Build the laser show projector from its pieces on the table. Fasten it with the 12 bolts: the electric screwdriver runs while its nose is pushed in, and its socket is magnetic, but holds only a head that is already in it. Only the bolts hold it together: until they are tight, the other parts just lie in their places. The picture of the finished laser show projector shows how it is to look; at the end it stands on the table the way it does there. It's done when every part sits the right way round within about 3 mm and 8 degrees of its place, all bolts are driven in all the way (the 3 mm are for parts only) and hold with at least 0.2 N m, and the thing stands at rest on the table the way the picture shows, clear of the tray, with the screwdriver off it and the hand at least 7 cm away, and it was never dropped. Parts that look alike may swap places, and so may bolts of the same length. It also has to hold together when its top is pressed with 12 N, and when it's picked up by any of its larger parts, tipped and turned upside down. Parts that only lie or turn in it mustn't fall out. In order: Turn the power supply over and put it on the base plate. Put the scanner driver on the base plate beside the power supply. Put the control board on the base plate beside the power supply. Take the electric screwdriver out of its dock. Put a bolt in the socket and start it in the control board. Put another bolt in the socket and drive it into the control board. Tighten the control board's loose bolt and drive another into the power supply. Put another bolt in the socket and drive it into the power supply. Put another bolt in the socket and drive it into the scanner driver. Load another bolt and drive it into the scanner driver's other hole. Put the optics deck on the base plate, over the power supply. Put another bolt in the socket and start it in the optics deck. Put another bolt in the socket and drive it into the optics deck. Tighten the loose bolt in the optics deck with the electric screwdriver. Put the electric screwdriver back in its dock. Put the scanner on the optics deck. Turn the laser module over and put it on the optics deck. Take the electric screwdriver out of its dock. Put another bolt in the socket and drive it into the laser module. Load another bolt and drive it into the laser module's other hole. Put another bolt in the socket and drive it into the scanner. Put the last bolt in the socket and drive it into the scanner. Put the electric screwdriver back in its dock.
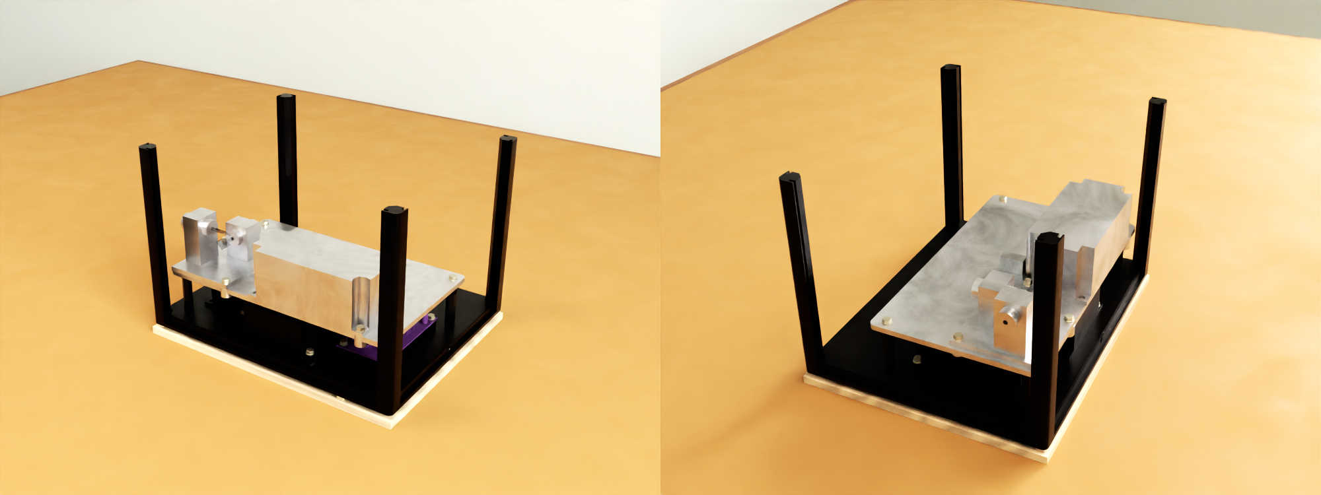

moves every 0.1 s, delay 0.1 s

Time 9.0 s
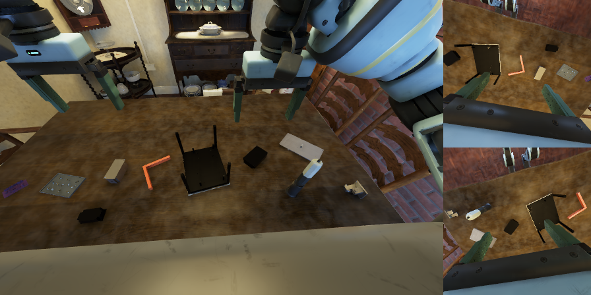C549 R526557317499600500400499495110e593536304 L429552319500600500400500493110e391488253

hold
R500499500
hold
hold
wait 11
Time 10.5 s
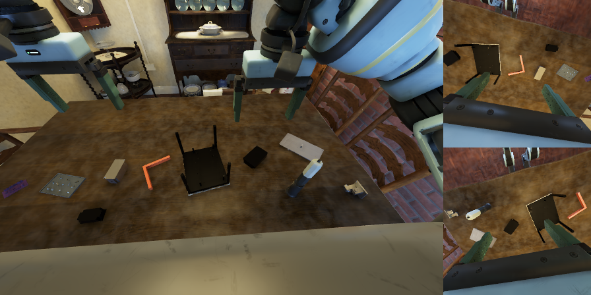C549 R526557317499600501400499495110e593536304 L429551318500600500400500493110e390488253

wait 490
R500500500500501500500
R502502501501504500500e504493497
R504504503501509499500e509486494
R508506506502517498500e512481492
R512509509504524497497e514478490
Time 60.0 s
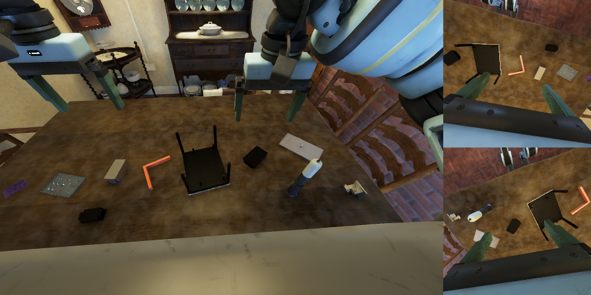C549 R527559319500600502400500505110e595533303 L429552319500600500400500493110e391488253

R516512511506532497507e517472486
R518514514507538498500e515475486
R522518517509544498500
R523520519511548498497
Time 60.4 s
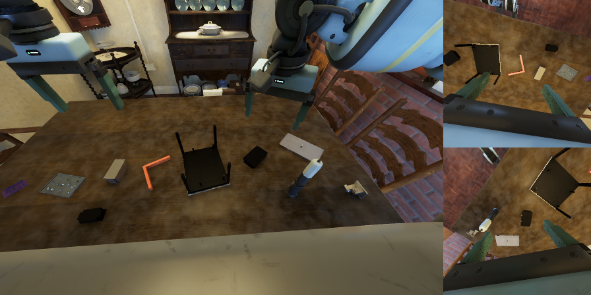C549 R534564324507599509416501554107e601523298 L429551319500600500400500493110e391488253

R523523519512549500507e510503496
R523522519514549501500
R523520518516549502500
R523517519517548503500
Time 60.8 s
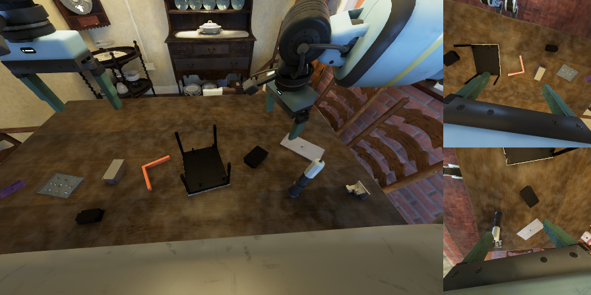C549 R544572331518597519474487596104e606522295 L429550317500600500400500493110e390488251

R525521519517548504500
R525520519518547506497
R524519519520547507507e508510496
R523519518521546508500 Le499497501
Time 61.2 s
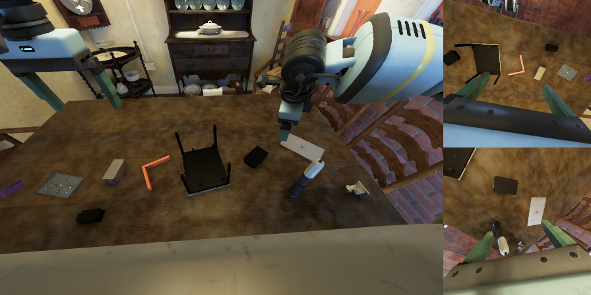C549 R555581339528592527544463582101e610527294 L429550318500600500400500493110e390488252

R523518519522545509500
R524524518522544510500
R523517519525543511500
R523519517525542512497e506515498
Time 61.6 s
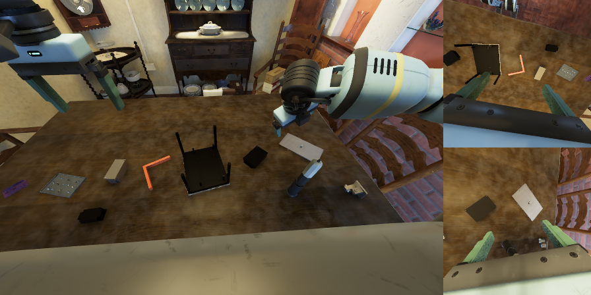C549 R565591349537586535587454521101e613535294 L429552319500600500400500493110e390489253

R522520517525541513500
R520522517525538513500
R518524516523532512500
R516528514520527511500
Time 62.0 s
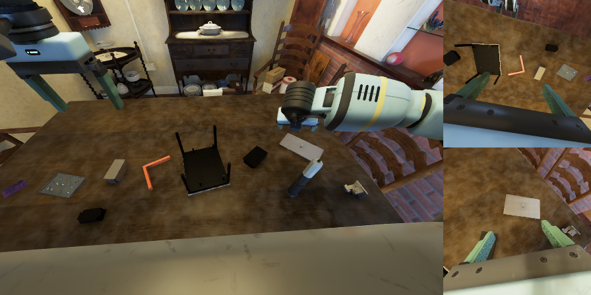C549 R574600356544579542586476454098e615542293 L429551318500600500400500493110e390489253

R512532510516520509500
R508534506511513506500e497518501
R505535504506508503500
R501532502503503501500
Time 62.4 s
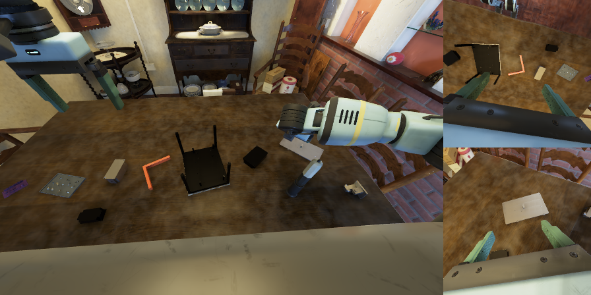C549 R579614361547576545571498430098e615551293 L429551318500600500400500493110e390489253

R500529500
R499523499
R500517499
R499510499500500501500
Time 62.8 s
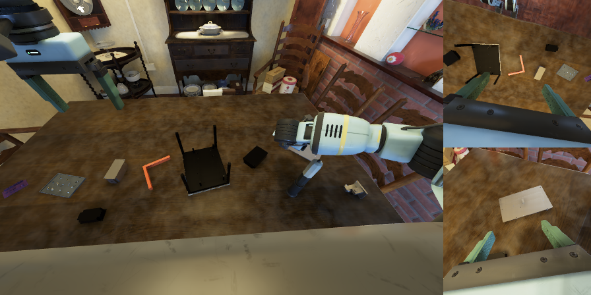C549 R579625361548575546570499429098e613558294 L429551319500600500400500493110e390489253

R500504499
R500501500500500500500
hold
hold
